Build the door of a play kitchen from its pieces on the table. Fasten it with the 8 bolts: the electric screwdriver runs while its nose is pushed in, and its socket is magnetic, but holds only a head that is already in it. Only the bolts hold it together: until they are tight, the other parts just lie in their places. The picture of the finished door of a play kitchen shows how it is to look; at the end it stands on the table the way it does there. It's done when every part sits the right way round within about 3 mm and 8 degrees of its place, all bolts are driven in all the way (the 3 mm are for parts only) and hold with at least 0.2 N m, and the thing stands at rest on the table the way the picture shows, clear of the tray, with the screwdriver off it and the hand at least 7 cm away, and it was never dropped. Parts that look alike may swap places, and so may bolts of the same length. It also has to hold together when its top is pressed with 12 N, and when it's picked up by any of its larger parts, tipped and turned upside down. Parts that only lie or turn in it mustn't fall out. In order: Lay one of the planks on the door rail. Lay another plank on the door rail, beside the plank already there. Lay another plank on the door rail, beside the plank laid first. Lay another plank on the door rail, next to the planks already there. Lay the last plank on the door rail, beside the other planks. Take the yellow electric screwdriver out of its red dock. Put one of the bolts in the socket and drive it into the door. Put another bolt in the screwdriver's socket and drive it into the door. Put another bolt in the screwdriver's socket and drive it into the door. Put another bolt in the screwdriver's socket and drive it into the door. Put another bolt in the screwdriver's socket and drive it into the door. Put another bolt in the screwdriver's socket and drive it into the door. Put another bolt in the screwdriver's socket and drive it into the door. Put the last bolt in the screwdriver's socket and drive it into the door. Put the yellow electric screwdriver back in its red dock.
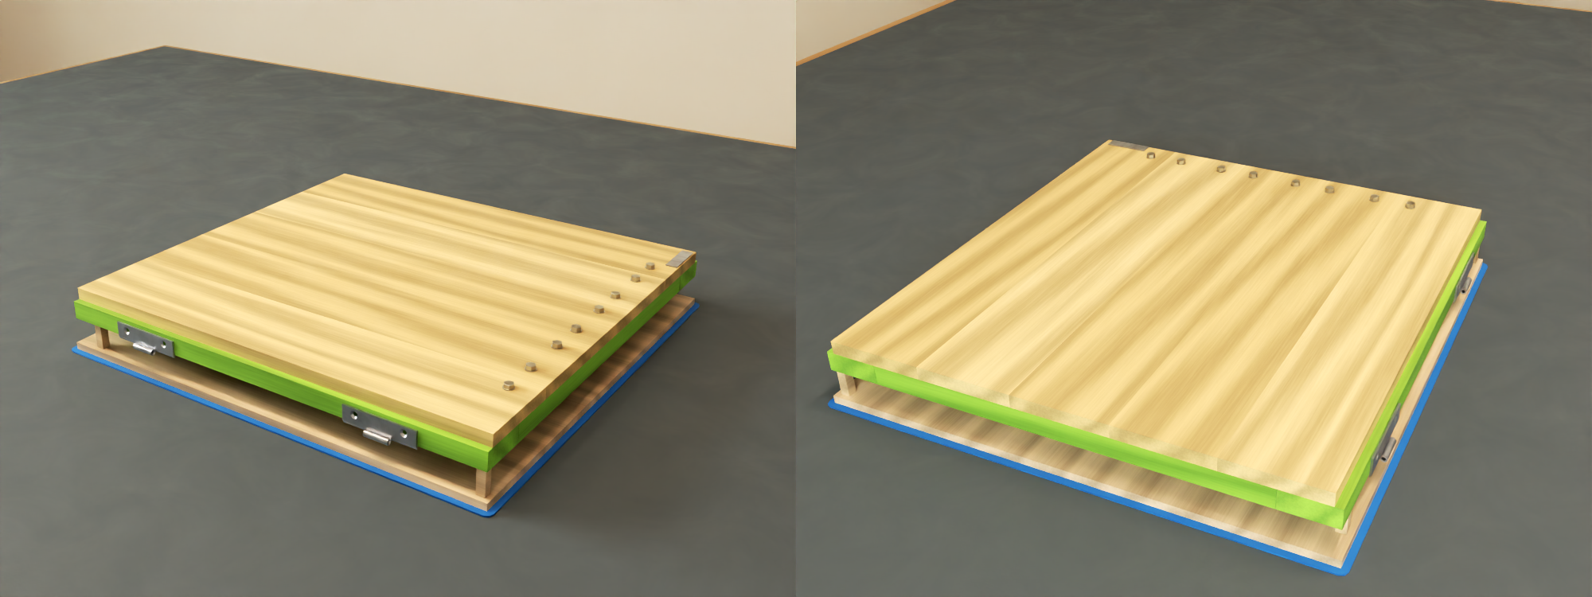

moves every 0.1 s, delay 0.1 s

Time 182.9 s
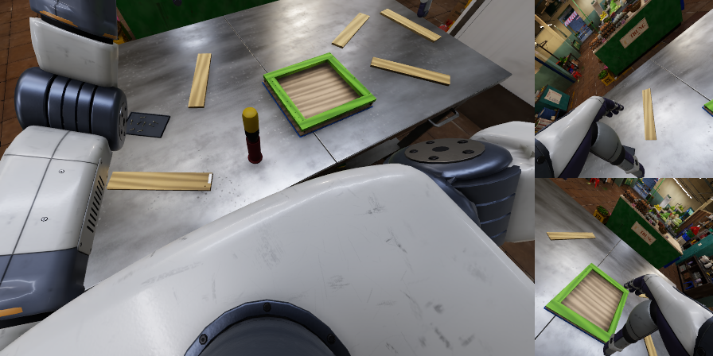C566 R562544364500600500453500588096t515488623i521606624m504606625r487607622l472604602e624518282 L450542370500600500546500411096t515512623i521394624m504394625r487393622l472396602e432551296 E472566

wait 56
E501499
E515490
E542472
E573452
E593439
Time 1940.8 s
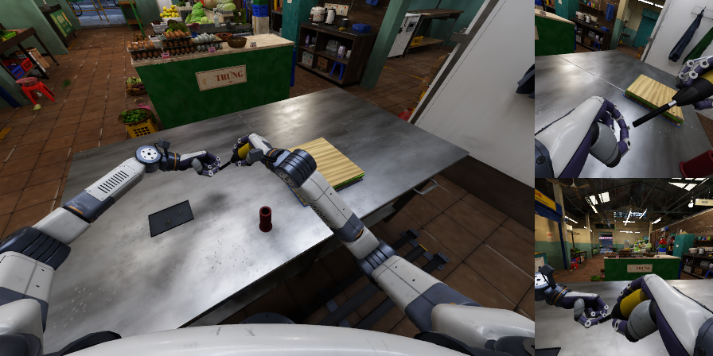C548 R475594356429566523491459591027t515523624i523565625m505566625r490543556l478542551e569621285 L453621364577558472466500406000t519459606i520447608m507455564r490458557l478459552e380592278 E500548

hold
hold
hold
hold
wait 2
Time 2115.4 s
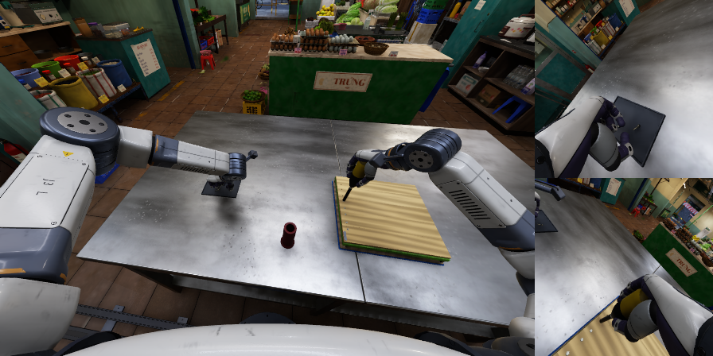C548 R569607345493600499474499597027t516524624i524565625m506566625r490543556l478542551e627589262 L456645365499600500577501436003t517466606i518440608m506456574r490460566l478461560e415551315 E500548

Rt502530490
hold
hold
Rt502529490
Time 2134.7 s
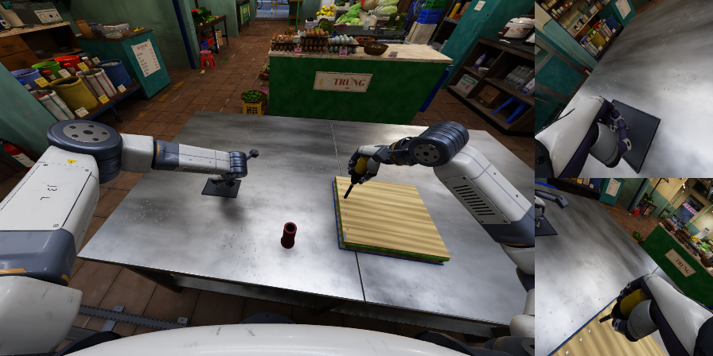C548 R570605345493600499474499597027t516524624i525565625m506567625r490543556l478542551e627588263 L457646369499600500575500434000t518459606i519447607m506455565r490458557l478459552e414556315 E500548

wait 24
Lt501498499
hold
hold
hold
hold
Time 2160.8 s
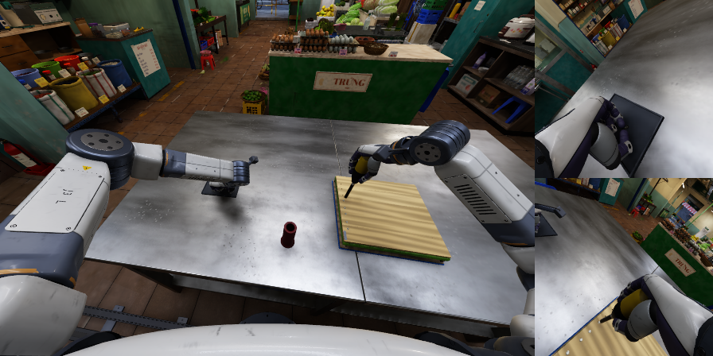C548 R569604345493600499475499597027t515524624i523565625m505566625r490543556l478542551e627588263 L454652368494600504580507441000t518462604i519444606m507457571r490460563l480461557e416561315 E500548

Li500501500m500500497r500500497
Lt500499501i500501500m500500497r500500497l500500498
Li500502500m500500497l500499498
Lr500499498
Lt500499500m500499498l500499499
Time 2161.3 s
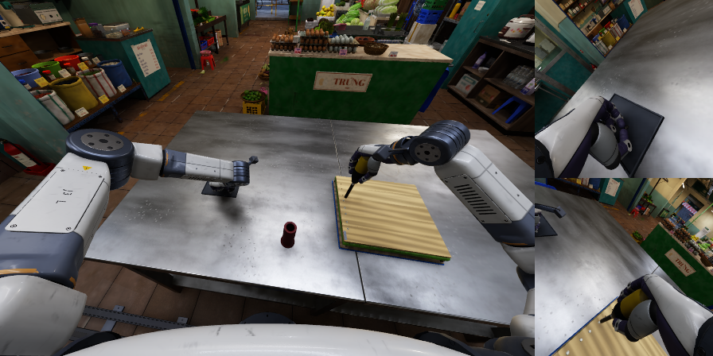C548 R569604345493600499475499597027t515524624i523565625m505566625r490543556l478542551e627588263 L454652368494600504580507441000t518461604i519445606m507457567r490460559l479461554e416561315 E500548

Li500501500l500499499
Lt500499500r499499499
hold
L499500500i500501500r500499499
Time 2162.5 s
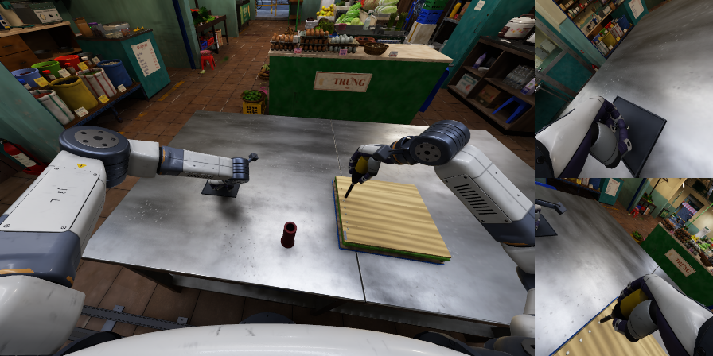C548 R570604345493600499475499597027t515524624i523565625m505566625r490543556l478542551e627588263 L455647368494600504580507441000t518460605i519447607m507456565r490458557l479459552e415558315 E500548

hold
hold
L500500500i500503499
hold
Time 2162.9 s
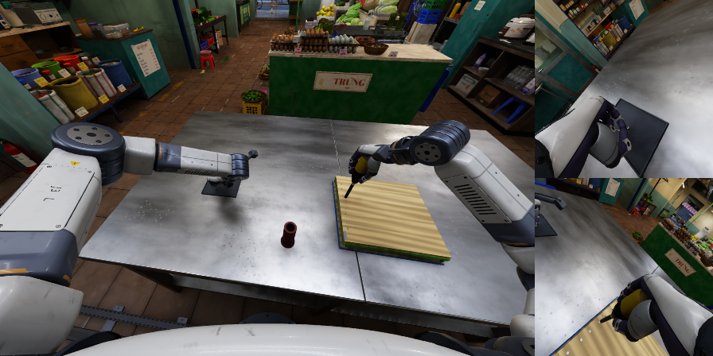C548 R570604345493600499475499597027t515524624i523565625m505566625r490543556l478542551e627588263 L454645368494600504580507441000t518460605i519446607m507456565r490458557l479459552e414557315 E500548

hold
Li501503498
hold
hold
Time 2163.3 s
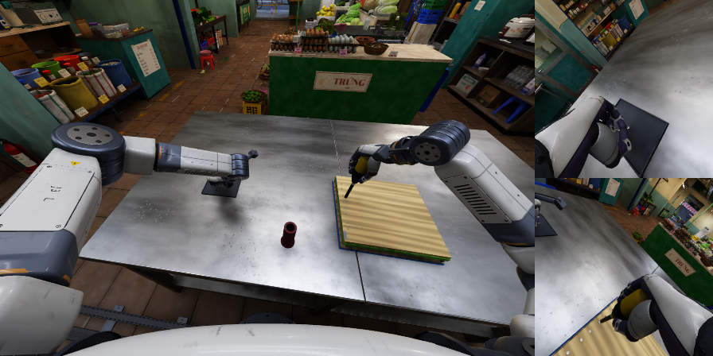C548 R570604345493600499475499597027t515524624i523565625m505566625r490543556l478542551e627588263 L454645368494600504580507441000t518460605i519447607m507456565r490458557l479459552e414558315 E500548

hold
hold
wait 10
Lt501497499
hold
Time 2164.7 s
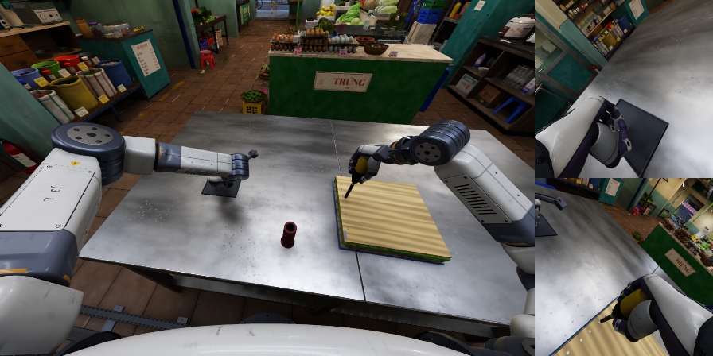C548 R570604345493600499475499597027t515524624i523565625m505566625r490543556l478542551e627588263 L454645368494600504580507441000t518460605i520447607m507456565r490458557l479459552e414558315 E500548

hold
hold
hold
hold
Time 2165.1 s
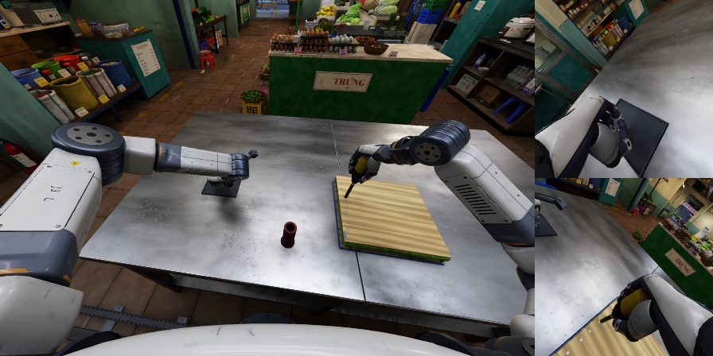C548 R570604345493600499475499597027t515524624i523565625m505566625r490543556l478542551e627588263 L454645368494600504580507441000t518460606i520447607m507456565r490458557l479459552e414558315 E500548

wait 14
Li500503499
hold
hold
hold
hold
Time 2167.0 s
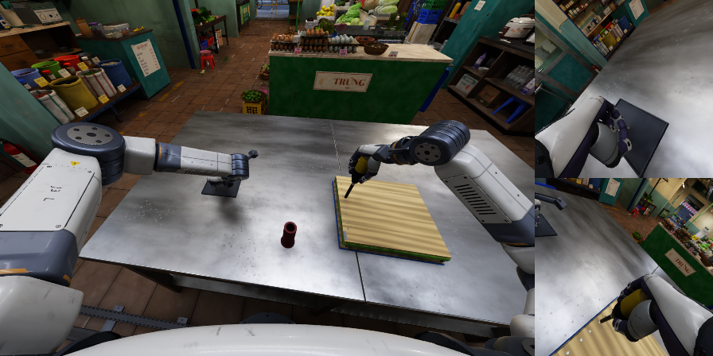C548 R570604345493600499475499597027t515524624i523565625m505566625r490543556l478542551e627588263 L454645368494600504580507441000t518460606i519447608m507456565r490458557l479459552e414558315 E500548

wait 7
R499498500 L500497500
R495497500500501501500 L500488500
R491495501500502503500 L500480500500502500500e496485499
R487493501501502504500 L501476499500504499500
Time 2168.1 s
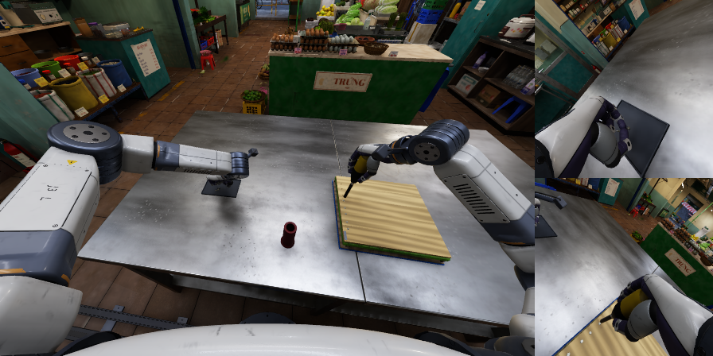C548 R568604346491600499476499597027t515524624i523565625m505566625r490543556l478542551e626589264 L455641368494600504580507440000t518460606i519447608m507456565r490458557l479459552e413555314 E500548

R485492501501502505500 L501476499500506499500
R482491502501503506500 L502475498500510498500
R481490503501503506500 L502475499501512498500
R481490502501503506500 L502476499501513497500
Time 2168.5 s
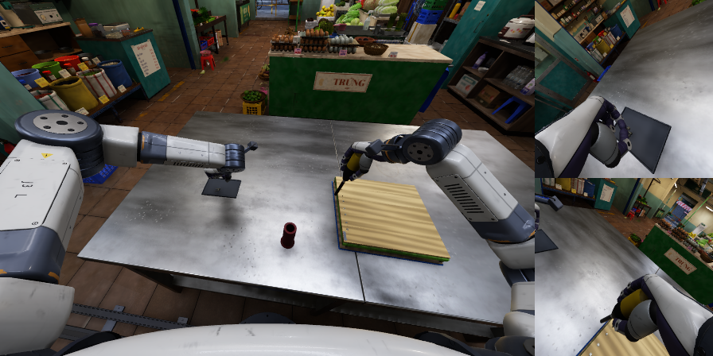C548 R560601347483599501480495598027t515524624i523565625m505566625r490543556l478542551e623592268 L456631367497600505571506430000t518460606i519447608m507456565r490458557l479459552e408549312 E500548

R482490501501503506500 L502477499501513497500e484483490
R482490501501503506500 L502478498501514497500
R482491501501503506500 L503478498501514498500
R481490502501503506500 L504478500501514498500
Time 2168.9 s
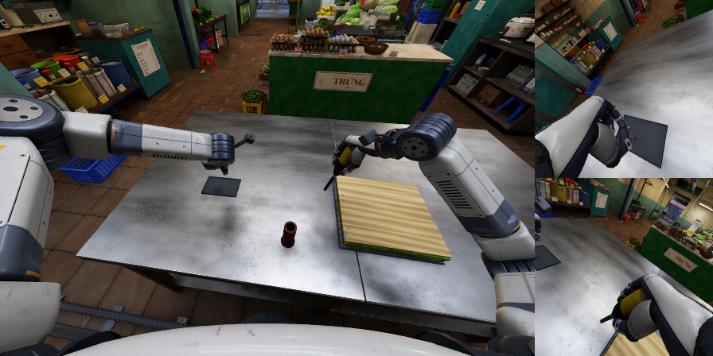C548 R553596347475597503484493599027t515524624i523565625m505566625r490543556l478542551e621593271 L457621367502600507558504419000t518460606i519447608m507456565r490458557l479459552e403542309 E500548

R481491502500503506500 L504480500501514497500
R481491502500503506500 L504480499501514497500
R481491502501504506500 L503480499501513497500e486489489
R481491501501504506500 L503480499501513497500
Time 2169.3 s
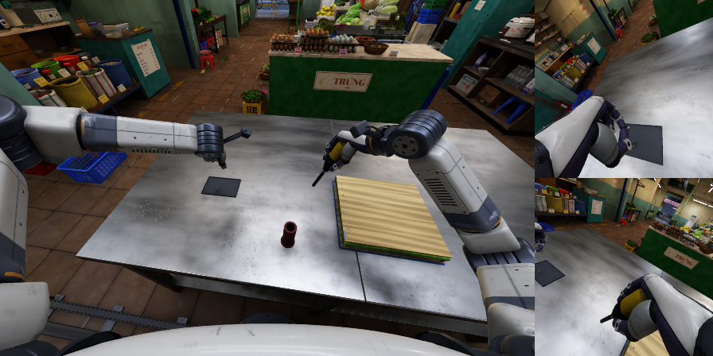C548 R545593348467594505490491599027t515524624i523565625m505566625r490543556l478542551e616596276 L459613367507600507541504409000t518460606i519447608m507456565r490458557l479459552e396539304 E500548

R481491501501503506500 L503480499501514497500
R482491502501503506500 L504480498501514497500
R481490503501503506500 L504479499501514497500
R481490502501503506500 L503480499501513497500
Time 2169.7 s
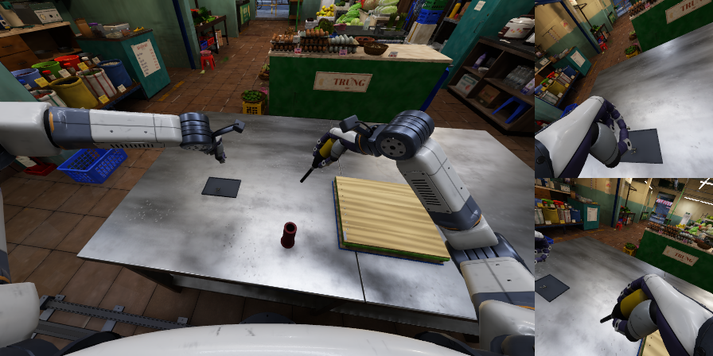C548 R536589349458590508496489599027t515524624i523565625m505566625r490543556l478542551e610599281 L461604366513599507520504402000t518460606i519447608m507456565r490458557l479459552e389535298 E500548

R481491501501503506500 L503481499501513497500
R480491501501503506500 L503483499500513495500
R480490502501503506500 L504486499500513494500
R480490503501503506500 L503489499499512493500e490500490
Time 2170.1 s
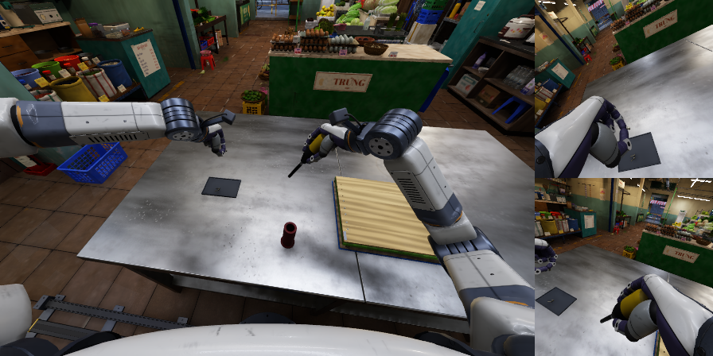C548 R527586350451586512502488599027t515524624i523565625m505566625r490543556l478542551e604601286 L462597366520598504501504400000t518460606i519447608m507456565r490458557l479459552e384535294 E500548

R481491502501503506500 L503492499499511491500
R482492501501504506500 L503496500499509490500
R481491501501504507500 L502500499498508489500
R481491502501503507500 L502503499497507488500
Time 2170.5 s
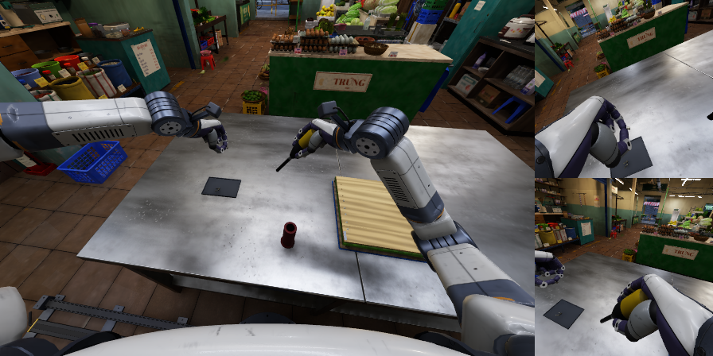C548 R520583351445582515507487599027t515524624i523565625m505566625r490543556l478542551e599603288 L464595365531595500489503401000t518460606i519447608m507456565r490458557l479459552e381536291 E500548

R481491502501503506500 L501506500497506487500
R481491502501503506500 L502508500496506487500
R481491501501503506500 L501509500496505487500
R482491501501503506500 L501510499496505487500
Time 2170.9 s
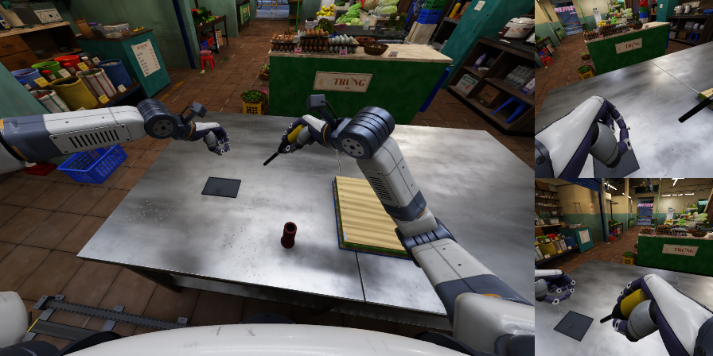C548 R510578352437576519514486598027t515524624i523565625m505566625r490543556l478542551e590605293 L466597365549586490479501402000t518460606i519447608m507456565r490458557l479459552e378544288 E500548

R481491501500503506500 L502510499497504487500
R480491502500503506500 L501510500497504487500
R480492502501503506500 L501510500496505488500
R480495503501503505500 L501511499496505488500
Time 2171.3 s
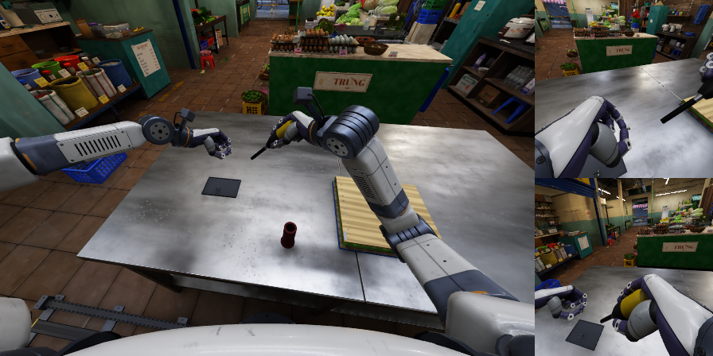C548 R503575353433571522518487597027t515524624i523565625m505567625r490543556l478542551e584606295 L467601365562577484474500403000t518460606i519447608m507456565r490458557l479459552e376551288 E500548

R481499503501503505500 L502510499497504487500t500496498
R482504503 L502510499497504487500
R484508503500501502500 L502508500497504488500
R488510504t503529490 L503507500497503491500
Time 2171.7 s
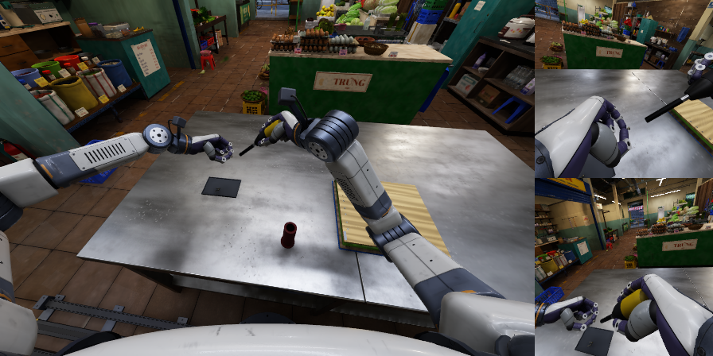C548 R494576355429566525522488597027t514524624i523565625m505567625r490543556l478542551e576608296 L468605364574562475467501406000t518459606i519447608m507456565r490458557l479459552e377565287 E500548

R491508503 L502505500498502494500
R494506502
R496504501
hold
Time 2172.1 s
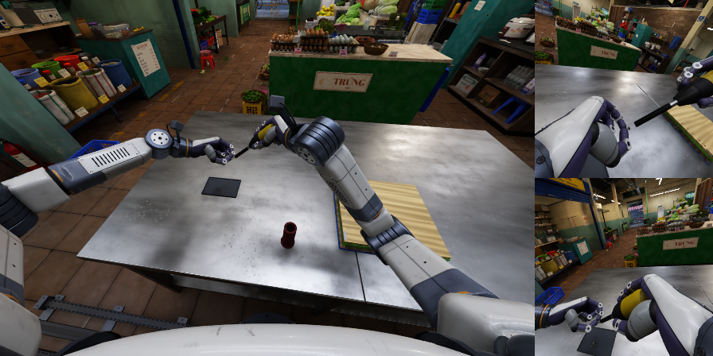C548 R491579356429566525523488597027t515524624i523565625m505567625r490543556l478542551e574610296 L469606364577557472465501406000t518459606i519447608m507456565r490458557l479459552e377568287 E500548

L500499500
hold
hold
hold
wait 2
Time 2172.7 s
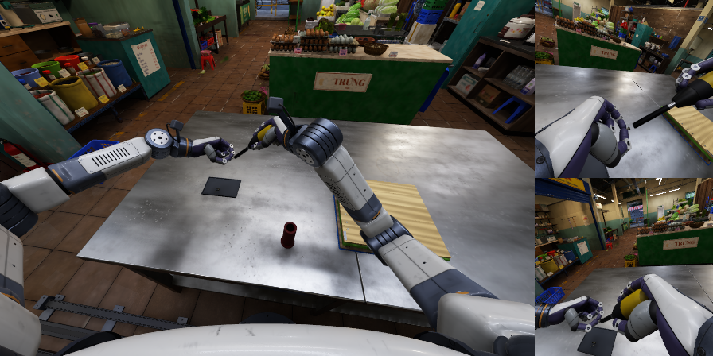C548 R491580356429566525523488597027t515524624i523565625m505567625r490543556l478542551e574610295 L469606364577558472466501406000t518459606i519447608m507456565r490458557l479459552e377568287 E500548

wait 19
Rt504529490
hold
hold
Rm501487495
Rt503529490
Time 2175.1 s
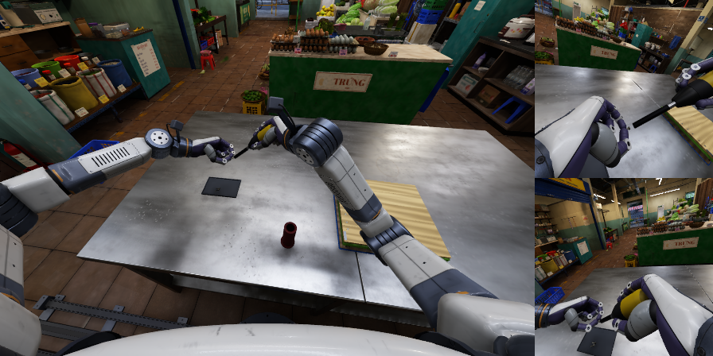C548 R491580356429566525523488597027t515524624i523565625m505566625r490543556l478542551e574610295 L469606364577558472466501406000t518459606i519447608m507456565r490458557l479459552e377568287 E500548

hold
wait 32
Rt504529490
hold
hold
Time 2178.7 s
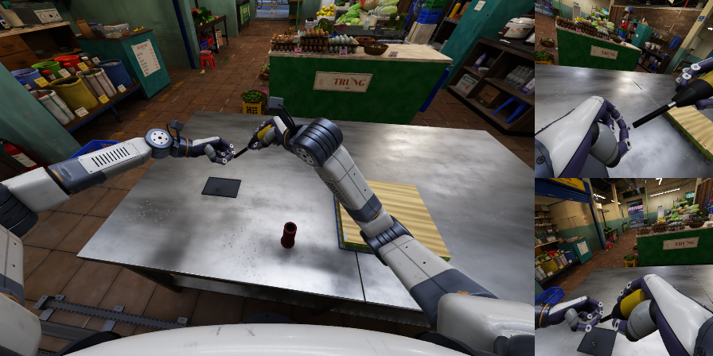C548 R491580356429566525523488597027t515524624i523565625m506567625r490543556l478542551e574610295 L469606364577558472466501406000t518459606i519447608m507456565r490458557l479459552e377568287 E500548

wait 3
Rt503529490
Li501504498
hold
hold
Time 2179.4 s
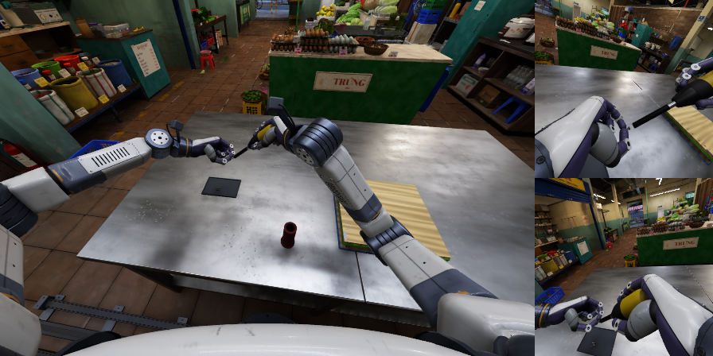C548 R491580356429566525523488597027t516524624i523565625m506567625r490543556l478542551e574610295 L469606364577558472466501406000t518459606i519447608m507456565r490458557l479459552e377568287 E500548

hold
Li500503498
hold
hold
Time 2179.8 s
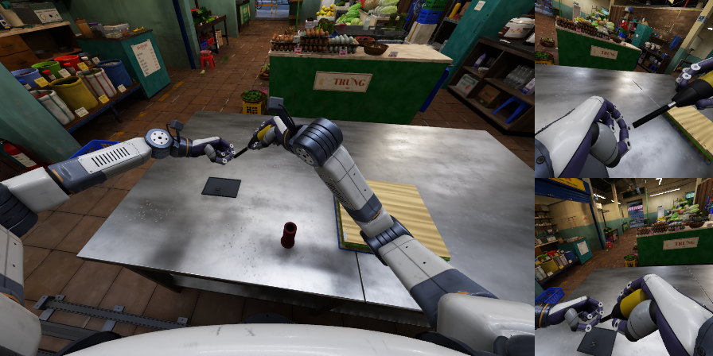C548 R491580356429566525523488597027t516524624i523565625m506567625r490543556l478542551e574610295 L469606364577558472466501406000t518460606i519447608m507456565r490458557l479459552e377568287 E500548

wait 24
Rt502529490
hold
Rm499486494
hold
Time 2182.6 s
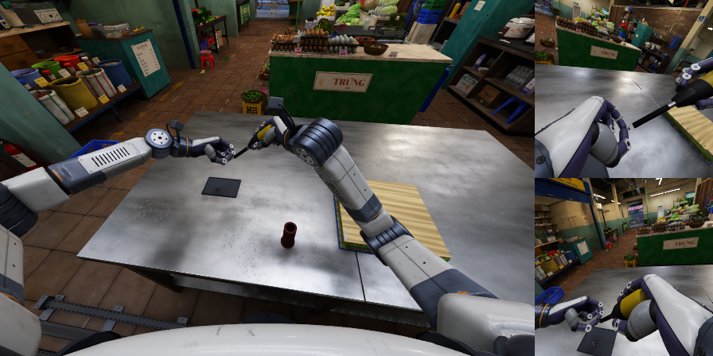C548 R491580356429566525523488597027t515524624i523565625m506567625r490543556l478542551e574610295 L469606364577558472466501406000t518459606i519447608m507456565r490458557l479459552e377568287 E500548

Rt503529490
hold
hold
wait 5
L501500499499499501500
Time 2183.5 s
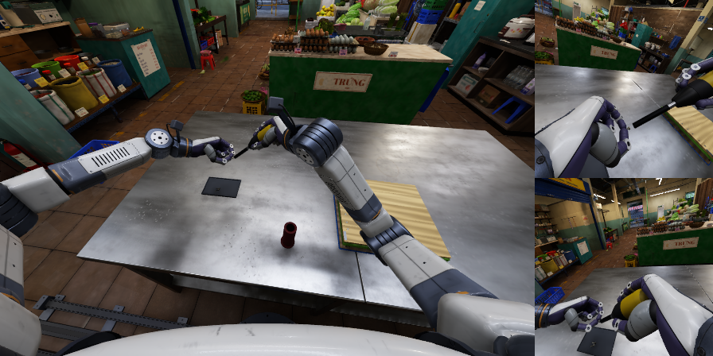C548 R491580356429566525523488597027t515524624i523565625m505566625r490543556l478542551e574610295 L469606364577558472466501406000t518459606i519447608m507456565r490458557l479459552e377568287 E500548

L503499498498497503500
L503498498498497503500e499486502
L503498498499498502500
L502498499
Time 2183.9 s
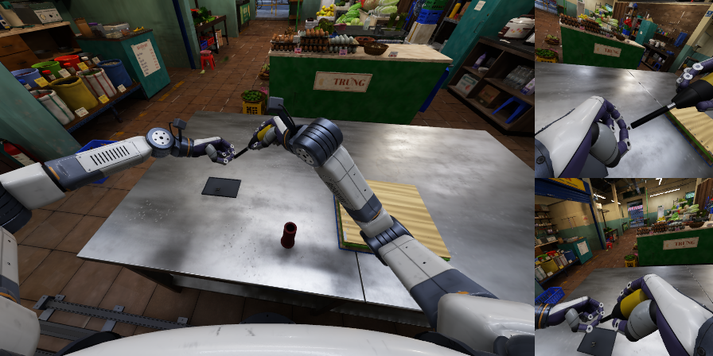C548 R491580356429566525523488597027t515524624i523565625m505566625r490543556l478542551e574610295 L470605363576560474469497405000t518459606i519447608m507456565r490458557l479459552e377564288 E500548

L502498499
L502498499
L502499499
hold
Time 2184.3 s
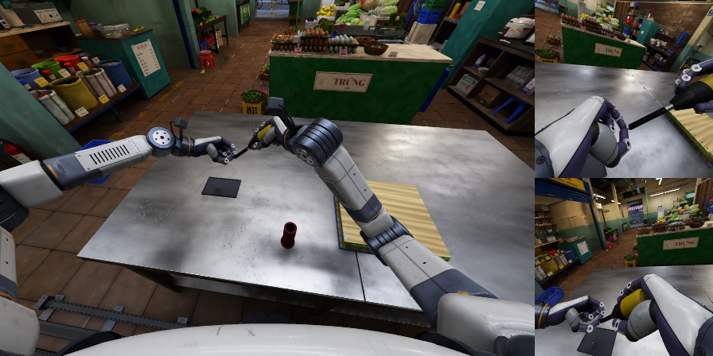C548 R491580356429566525523488597027t515524624i523565625m505566625r490543556l478542551e574610295 L470605363576560474469497405000t518459606i519447608m507456565r490458557l479459552e377564288 E500548

L501499499
L501499500
L501499502
L501499501
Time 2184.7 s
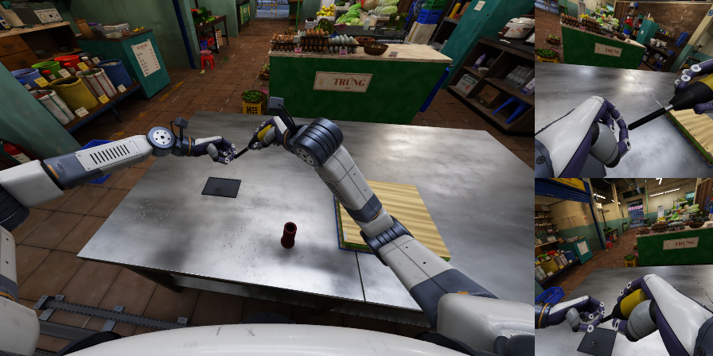C548 R491580356429566525523488597027t515524624i523565625m505566625r490543556l478542551e574610295 L471604364576560474469497405000t517459606i519447608m507456565r490458557l479459552e377564288 E500548

L500499499
L499500497
L498500497
Rt502529490
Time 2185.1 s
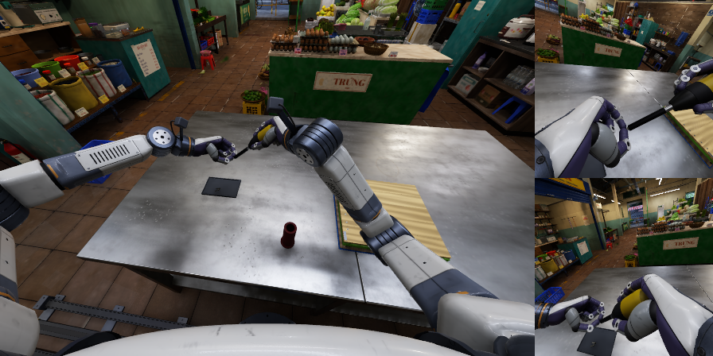C548 R491580356429566525523488597027t515524624i523565625m505566625r490543556l478542551e574610295 L470604363576560474469497405000t518459606i519447608m507456565r490458557l479459552e377564288 E500548

L501500501
L502500502
L502500502
hold
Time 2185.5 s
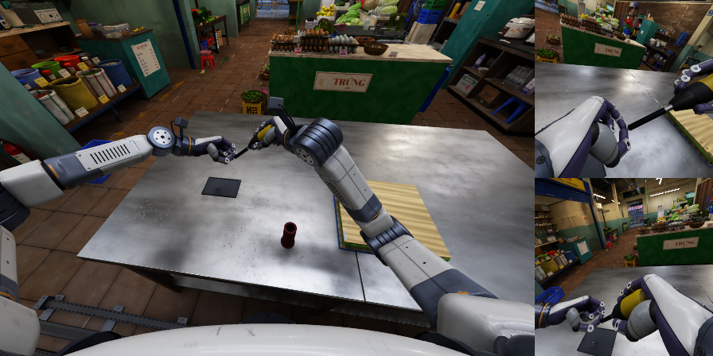C548 R491580356429566525523488597027t515524624i523565625m505566625r490543556l478542551e574610295 L471605364576560474469497405000t518459606i519447608m507456565r490458557l479459552e377564288 E500548

L500499498
L499499497
L499499496
hold
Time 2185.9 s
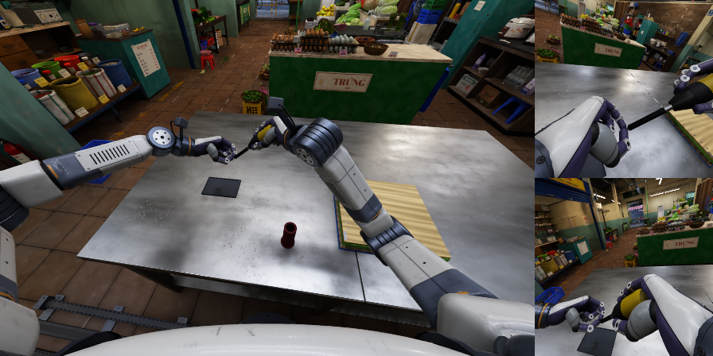C548 R491580356429566525523488597027t515524624i523565625m505566625r490543556l478542551e574610295 L471604363576560474469497405000t518459606i519447608m507456565r490458557l479459552e377564288 E500548

Ri499489497m501487495 L500500498
hold
hold
hold
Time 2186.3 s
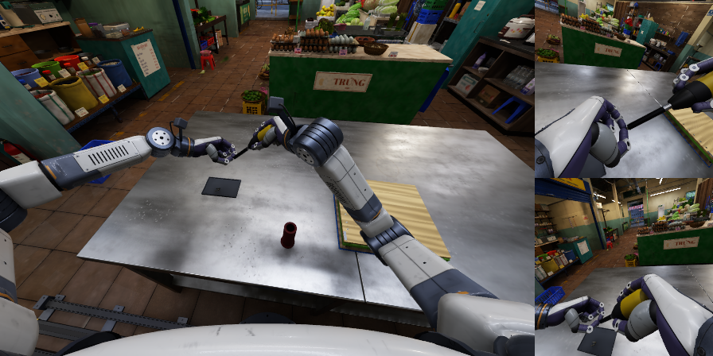C548 R491580356429566525522488597027t515524624i524565625m506567625r490543556l478542551e574610295 L470604362576560474469497405000t517459606i519447608m507456565r490458557l479459552e377564287 E500548

Rt503529490
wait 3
Rt504529490
hold
hold
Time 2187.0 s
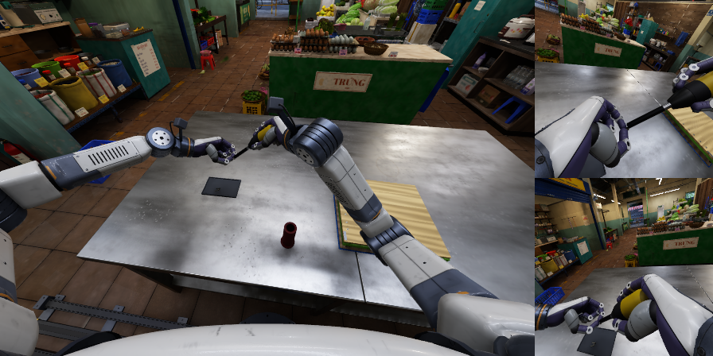C548 R491580356429566525523488597027t515524624i524565625m506567625r490543556l478542551e574610295 L470604362576560474469497405000t517459606i519447608m507456565r490458557l479459552e377564287 E500548

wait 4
L500499501
L501500502
L501500502
hold
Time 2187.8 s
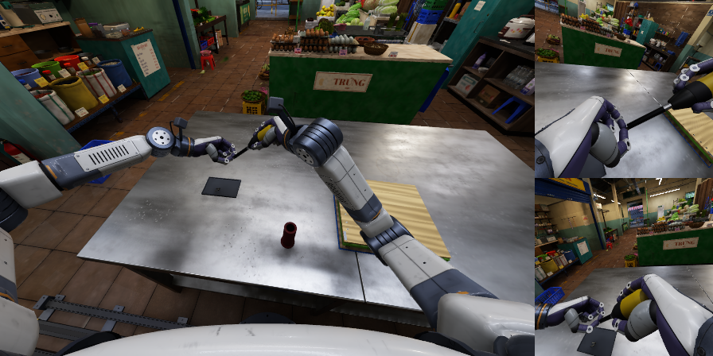C548 R491580356429566525523488597027t515524624i524565625m506567625r490543556l478542551e574610295 L471604363576560474469497405000t517459606i519447608m507456565r490458557l479459552e377564288 E500548

hold
hold
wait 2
Rt504529490m499486494
hold
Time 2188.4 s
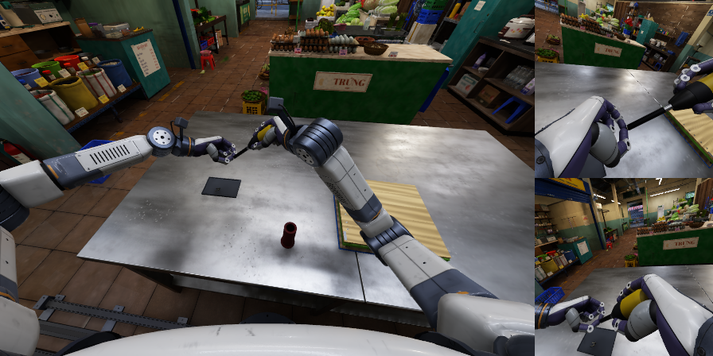C548 R491580356429566525523488597027t515524624i524565625m506567625r490543556l478542551e574610295 L471604363576560474469497405000t517459606i519447608m507456565r490458557l479459552e377564288 E500548

hold
Ri498488496
hold
hold
hold
hold
hold
Rm500487495
hold
hold
hold
hold
Rt503529490
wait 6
Rt502529490
hold
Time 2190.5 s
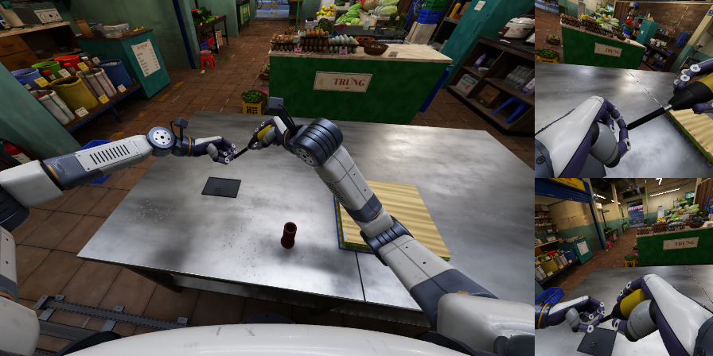C548 R491580356429566525523488597027t516524624i524565625m505566625r490543556l478542551e574610295 L471604363576560474469497405000t517459606i519447608m507456565r490458557l479459552e377564288 E500548

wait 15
Rt503529490
Lt501497498
hold
hold
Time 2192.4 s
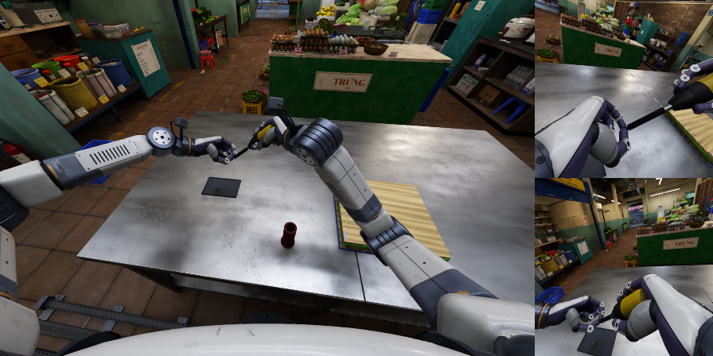C548 R491580356429566525523488597027t515524624i524565625m505566625r490543556l478542551e574610295 L471604363576560474469497405000t518459606i519447608m507456565r490458557l479459552e377564288 E500548

hold
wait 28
Rm501487495
hold
hold
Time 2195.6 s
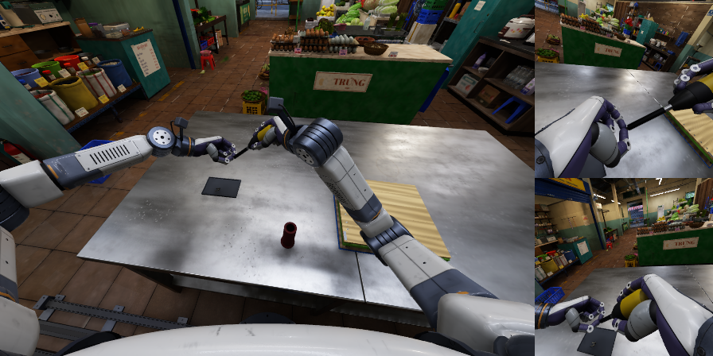C548 R491580356429566525523488597027t515524624i524565625m506567625r490543556l478542551e574610295 L471604363576560474469497405000t518459606i519447608m507456565r490458557l479459552e377564288 E500548

Ri497488496
hold
hold
hold
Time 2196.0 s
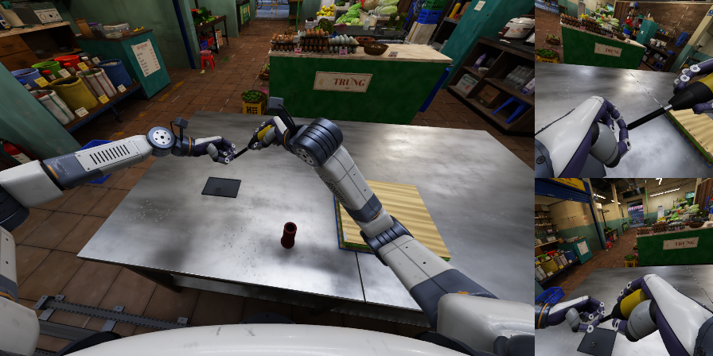C548 R491580356429566525523488597027t515524624i523565625m507567625r490543556l478542551e574610295 L471604363576560474469497405000t518459606i519447608m507456565r490458557l479459552e377564288 E500548

hold
Rt504529490
hold
hold
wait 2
